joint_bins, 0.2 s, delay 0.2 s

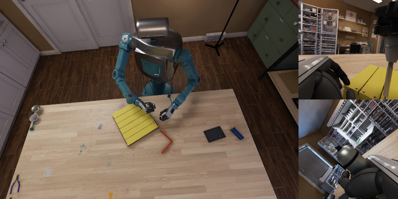R joints 60 4 -61 75 118 -31 20, 477 203 221, -55 83 1, 83 55 -3, 0, tips 35 63 103, 20 37 69, 6 36 68. L joints -5 26 5 124 40 -35 40, 498 237 84, 46 -66 -60, -89 -37 -28, 3, tips 18 -34 107, 19 -60 108, 7 -44 74. Torso joints 235. Base. Camera 850 386 1157, -38 -25 -89, -44 90 -6

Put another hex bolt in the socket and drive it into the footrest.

127 128 128 127 128 128 127 0 128 128 128 128 128 128 128 128 128 128 128 128 128 128 128 128 8 128 128 128 128 128 128 128 128 128 128 128 128 128
